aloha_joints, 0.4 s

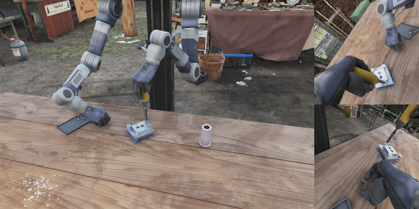R joints 21 40 -36 44 57 -98 -94, 454 -163 6, -25 -5 -97, -21 98 0, 3, tips 18 33 107, 18 61 108, 7 43 74, -10 40 66, -21 39 60. L joints 5 21 -25 113 13 -99 -4, 441 69 196, -4 5 -100, -87 50 6, 28, tips 16 -24 125, 23 -68 125, 7 -67 125, -11 -43 56, -22 -42 51. Torso joints 620. Base. Camera 1216 359 662, -81 -24 -54, -26 96 -4
[0.084, 0.369, -0.430, 1.980, 0.227, -1.722, -0.061, 0.29, 0.016, -0.024, 0.125, 0.023, -0.068, 0.125, 0.007, -0.067, 0.125, -0.011, -0.043, 0.056, -0.022, -0.042, 0.051, 0.364, 0.699, -0.624, 0.772, 0.999, -1.718, -1.648, 0.04, 0.018, 0.033, 0.107, 0.018, 0.061, 0.108, 0.007, 0.043, 0.074, -0.010, 0.040, 0.066, -0.021, 0.039, 0.060, 0.620, 0.000, 0.000, 0.000]

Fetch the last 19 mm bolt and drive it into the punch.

[0.083, 0.372, -0.430, 1.981, 0.228, -1.725, -0.060, 0.13, 0.018, -0.054, 0.114, 0.021, -0.050, 0.119, 0.006, -0.054, 0.119, -0.011, -0.043, 0.056, -0.021, -0.041, 0.051, 0.355, 0.697, -0.624, 0.731, 0.996, -1.689, -1.676, 0.03, 0.017, 0.033, 0.106, 0.018, 0.060, 0.108, 0.006, 0.044, 0.074, -0.010, 0.040, 0.066, -0.021, 0.039, 0.060, 0.621, 0.000, 0.000, 0.000]
